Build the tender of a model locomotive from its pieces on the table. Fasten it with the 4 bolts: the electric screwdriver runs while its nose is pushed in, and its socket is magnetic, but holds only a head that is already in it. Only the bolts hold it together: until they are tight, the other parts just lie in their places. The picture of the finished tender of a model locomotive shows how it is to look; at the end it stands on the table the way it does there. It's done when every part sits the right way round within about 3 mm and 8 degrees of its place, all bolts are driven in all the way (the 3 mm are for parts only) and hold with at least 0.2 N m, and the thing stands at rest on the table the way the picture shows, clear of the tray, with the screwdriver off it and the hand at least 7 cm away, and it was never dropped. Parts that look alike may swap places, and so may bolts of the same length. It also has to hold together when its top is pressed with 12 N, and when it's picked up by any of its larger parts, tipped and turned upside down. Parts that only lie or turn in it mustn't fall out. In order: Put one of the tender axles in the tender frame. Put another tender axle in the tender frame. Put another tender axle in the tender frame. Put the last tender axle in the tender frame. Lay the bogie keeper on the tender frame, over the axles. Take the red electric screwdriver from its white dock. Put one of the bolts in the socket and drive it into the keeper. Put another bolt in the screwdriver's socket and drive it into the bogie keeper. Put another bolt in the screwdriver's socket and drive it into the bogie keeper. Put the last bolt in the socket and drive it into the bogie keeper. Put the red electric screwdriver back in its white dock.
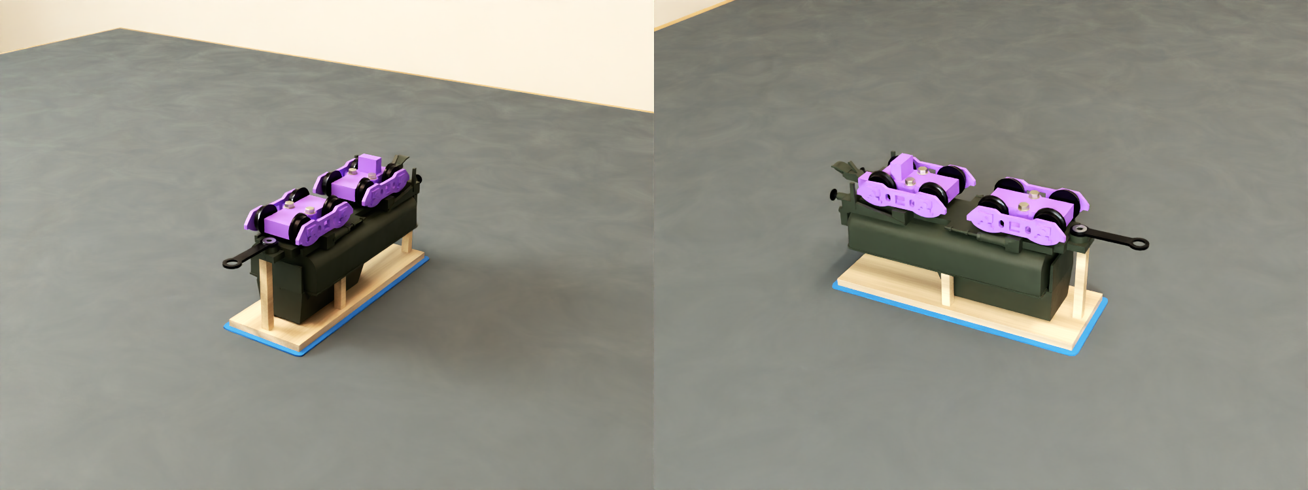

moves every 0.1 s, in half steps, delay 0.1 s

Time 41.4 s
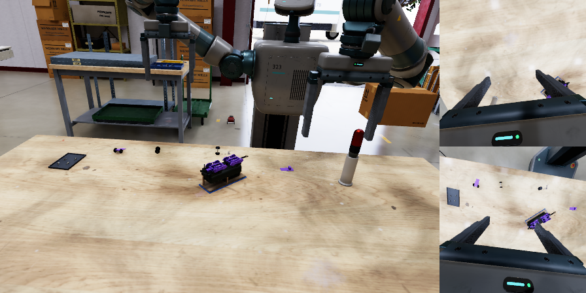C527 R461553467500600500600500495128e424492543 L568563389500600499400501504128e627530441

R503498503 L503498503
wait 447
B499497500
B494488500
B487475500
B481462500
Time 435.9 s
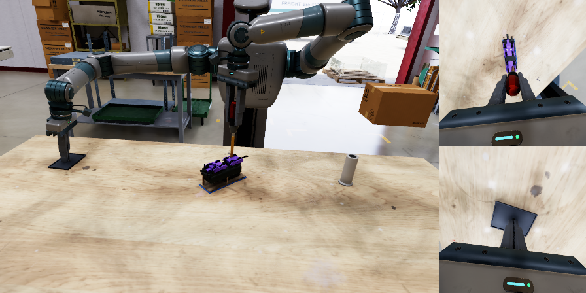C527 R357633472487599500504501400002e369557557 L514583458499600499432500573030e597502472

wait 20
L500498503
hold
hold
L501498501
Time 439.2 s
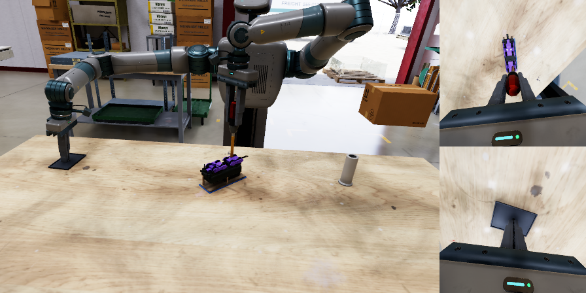C527 R357633472487599500504501400002e369557557 L514583458499600500432500573030e597502472

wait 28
R504486501
R511468500 L501504501
R534456494499500496500 L501508501
R571458486500500489500 L503510503
R603470481500502483500 L503512503
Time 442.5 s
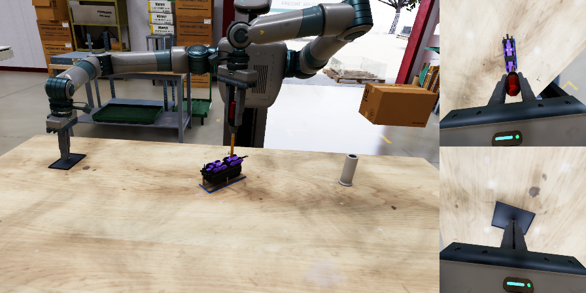C527 R360628471488599500504500400002e369556556 L513583458499600500432500573030e597503472

R623480479500502477500
R629484479500502475500
R631484479499502473500
R634484479499502473500 L503508503
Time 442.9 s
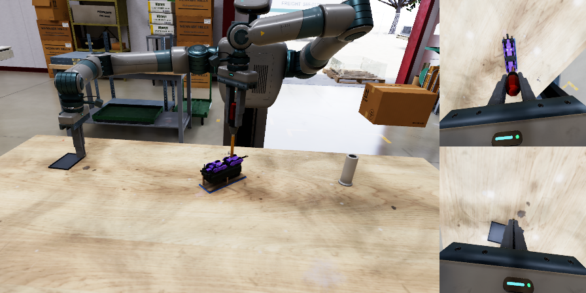C527 R381625467501600499503499400002e370557552 L514584458499600499432500573030e597503471

R636486480499504473500
R637488481500502472500 L501510501
R634488481501502473500e511510460
R633488483501502473500
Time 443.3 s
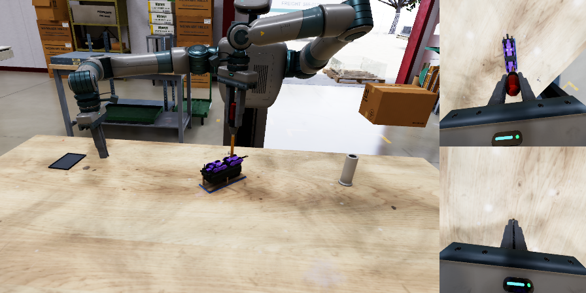C527 R404623464516599499501499400002e372560546 L514584458499600499432500573030e597503471

R631488481500504475500
R634492481499502473500
R634492479499502473500 L501510501
R633492477500502472500
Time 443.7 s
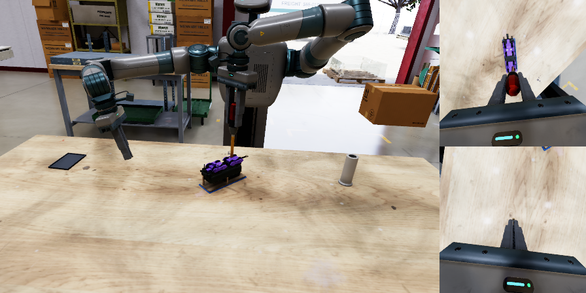C527 R428622460531595499500499400002e374562538 L514584458499600500432500573030e597502471

R631490473501502473500e521522448
R626490476500502475500
R616488477500502477500
R600488481500502480500
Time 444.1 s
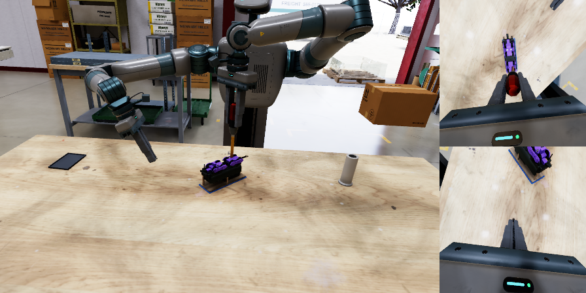C527 R450621456546589499498499400002e378566529 L513584458499600500432500573030e597503471

R585488486500502483500 L503508503
R568490489500502486500
R554492491500502489500
R538494496499500493500
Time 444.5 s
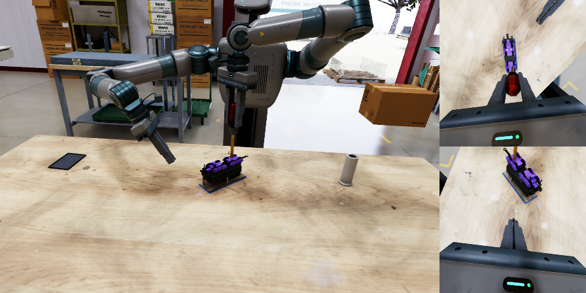C527 R465619453554584498497500400002e382569524 L514584458499600500432500573030e597503471

R521496499499500496500
hold
hold
hold
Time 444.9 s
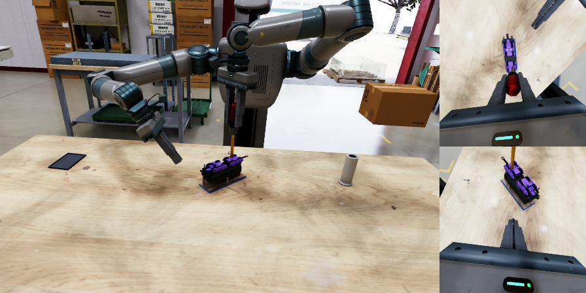C527 R468619453556583498497500400002e382570523 L514585458499600500432500573030e597503471

hold
hold
hold
hold
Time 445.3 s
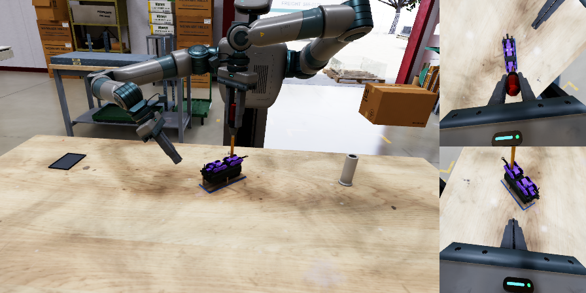C527 R468619453556583498497500400002e382570523 L514585458499600500432500573030e597503471

hold
hold
hold
hold
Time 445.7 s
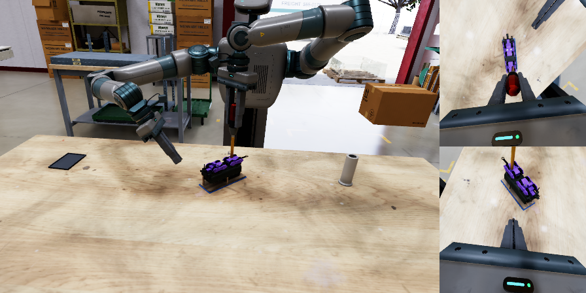C527 R468619453556583498497500400002e382570523 L514585458499600500432500573030e597503471

hold
hold
hold
hold
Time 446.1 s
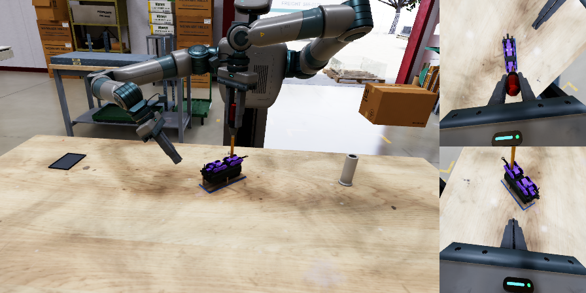C527 R468619453556583498497500400002e382570523 L514585458499600500432500573030e597503471

hold
hold
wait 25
L501502501
L501498501
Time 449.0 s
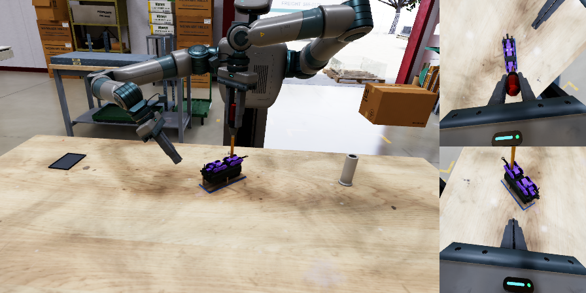C527 R468619453556583498497500400002e382570523 L514585458499600500432500573030e597503471

L501494501
L503492500
L503492500
L501492501
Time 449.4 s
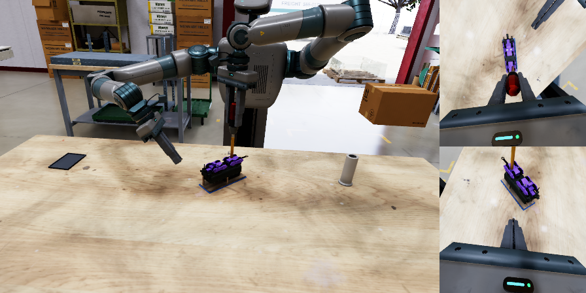C527 R468619453556583498497500400002e382570523 L514584458499600500432499573030e597503471

L501490501
L503486503
L503484503
L503482503
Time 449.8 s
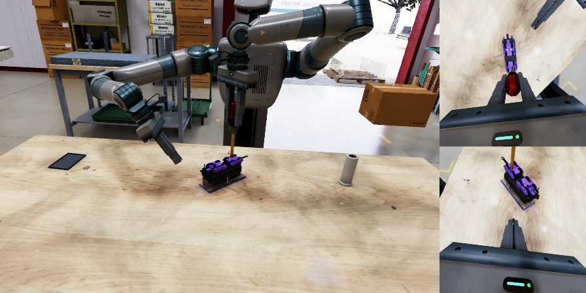C527 R468619453556583498497500400002e382570524 L514582458499600500432500573030e597502472

L496478501
L486468497500500503500
L470474493501500516500
L456488490501500533500e528524489
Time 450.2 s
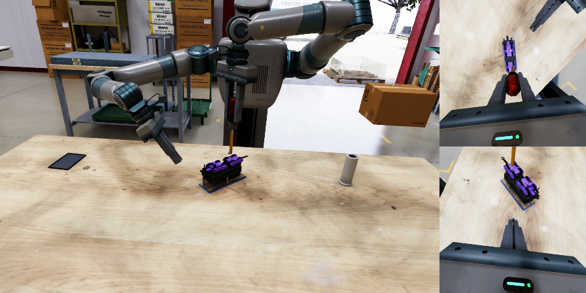C527 R468619453556583498497500400002e382570523 L511578457497600500432498573030e597501472

L450504487500500545500
L449510486502500552500
L449510489502500552500
L450510490503500554500
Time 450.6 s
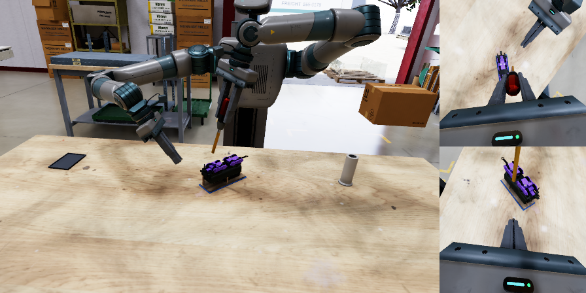C527 R468619453556583498497500400002e382570523 L502580454469595501435478573030e606510469

L455510492502500549500e557572483
L462508493502498544500
L475502494500498531500
hold
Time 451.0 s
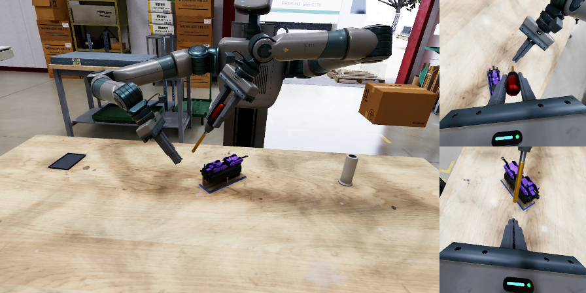C527 R468619453556583498497500400002e382570524 L494582452445584501443462573030e615521467

hold
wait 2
L503498503
hold
hold
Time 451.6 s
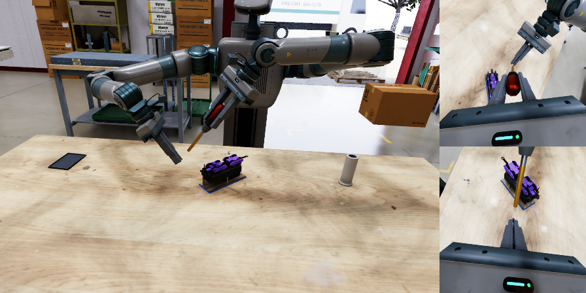C527 R468619453556583498497500400002e382570524 L494582452443582501444460573030e616522466

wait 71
R506494503500500500492
R511484503
R520476503
R523472503
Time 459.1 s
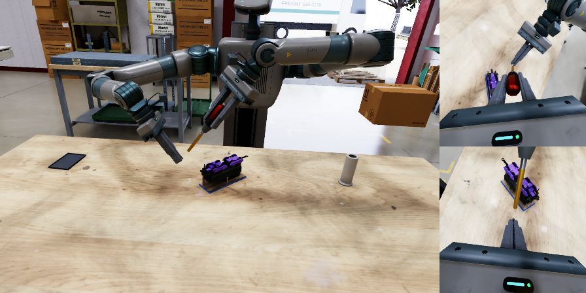C527 R470617453557582498497500400002e382570523 L494582452443582501444460573030e616522466

R523472503
R518476501
R513482501
R510486501
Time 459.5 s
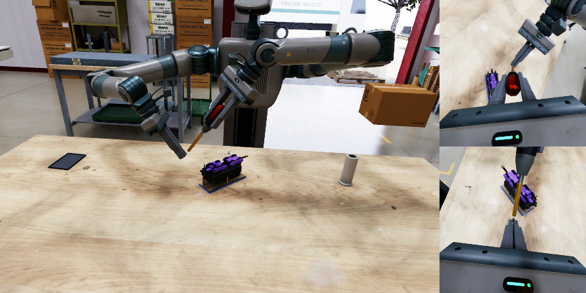C527 R473613453556583498497500400002e383569521 L494582452443582501444460573030e616522466

R507486501
R507486501
R506490503
hold
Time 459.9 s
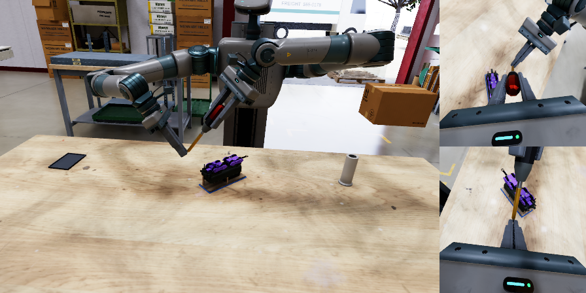C527 R474611453556583498497500400002e384568520 L494582452443582501444460573030e616522466

R504494504
R504494501
hold
hold
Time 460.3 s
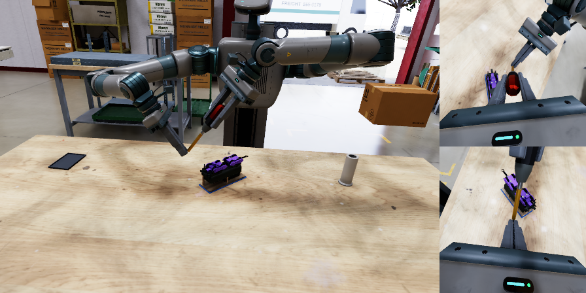C527 R474611453556583498497500400002e384568520 L494582452443582501444460573030e616522466

R504496501
R504494501
R504492501
hold
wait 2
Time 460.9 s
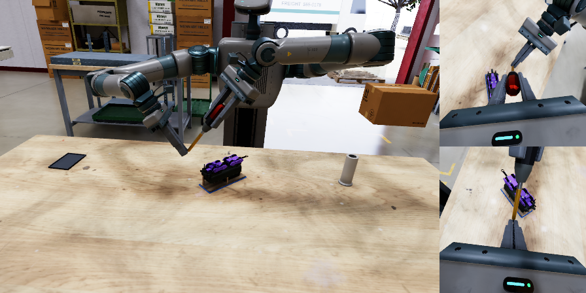C527 R474611453556583498497500400002e384568519 L494581452443582501444460573030e616521467

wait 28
L500500503493510501500
L500500503484524501500
L500500503477536503500
L500500503473540501500
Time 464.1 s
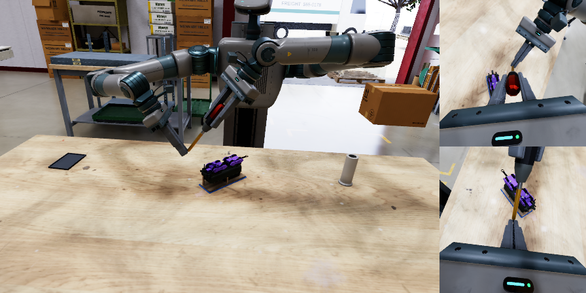C527 R474611453556583498497500400002e384568519 L494581452443582501452466581030e616523466

L500498503473540501500
L500498503473540501500
L500500503473542501500e497516494
L500500503473542501500
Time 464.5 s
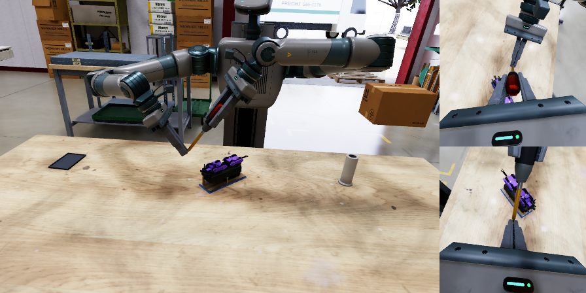C527 R474611453556583498497500400002e384568519 L494581452443582501474480594030e616526465

L500500503473542501500
L501500504473540501500
L501500504472540503500
L501500504472540503500
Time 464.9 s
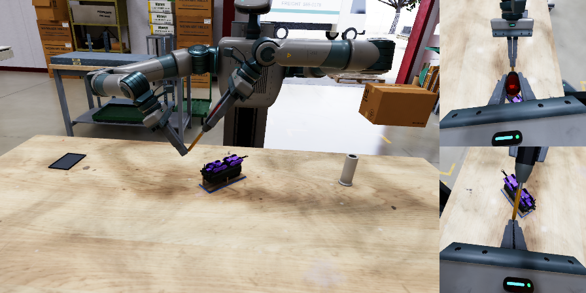C527 R474611453556583498497500400002e384568519 L494581452443582502498497600030e617528465

L501500504473542501500
R503496503 L501498501473542501500
L501498501473540501500e494510497
L501498501473538501500
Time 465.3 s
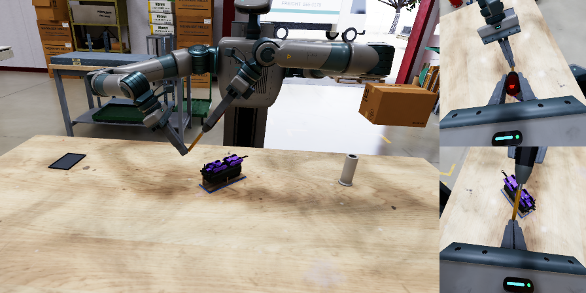C527 R474611453556583498497500400001e384568520 L494582452442582502523513596030e616531464

L503496503486520500500
L503496503503494500500
L501496501511482500500
hold
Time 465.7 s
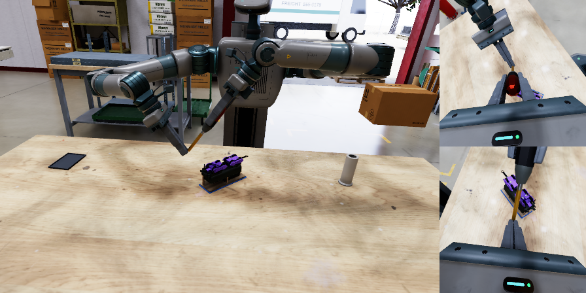C527 R474610453556583498497500400002e384568520 L494582452442582502526516595030e616530464

hold
L501496501500498500500
hold
hold
hold
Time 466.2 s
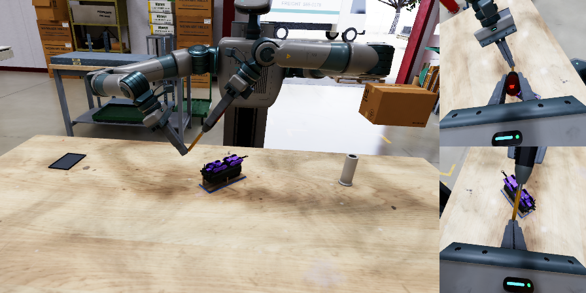C527 R474610453557582498497500400001e384568520 L494581452443582502524514596030e616530464

hold
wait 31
R503500503500500500514
R503500503500500500506
R501500501500500500494
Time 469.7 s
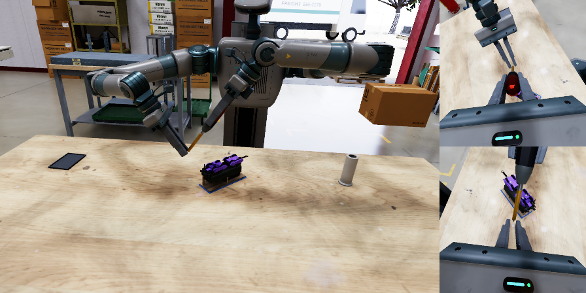C527 R474611453557582498497500400010e384568520 L494581452443582502524515596030e616530464

hold
hold
R501498501
R500500503
R494506503 L504498504
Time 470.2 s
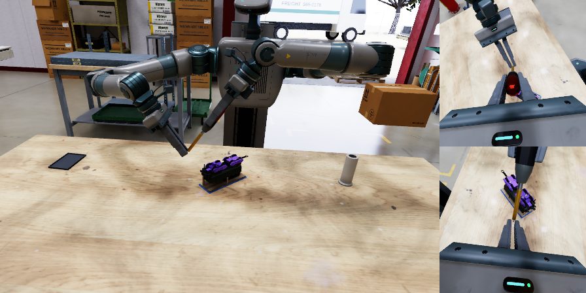C527 R474611453557582498497500400009e384568520 L494581452443582502524515596030e616530464

R487510504499500501509 L507492504
R475516506 L518478504
R470518516500500503513 L530464504501500496500
R477518540501500510500 L541466504499500482500
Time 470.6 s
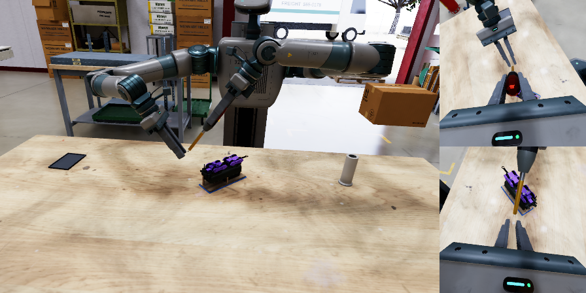C527 R470614454556583498497500400031e382568523 L496579452443582502524514596030e618529465

R493516564501500518513 L547476507500500466500
R507512578500500528500 L548484508497500455500e448426510
R514510579501500533510 L548488508498500451500
R517506571501500533500 L551490508497500449500
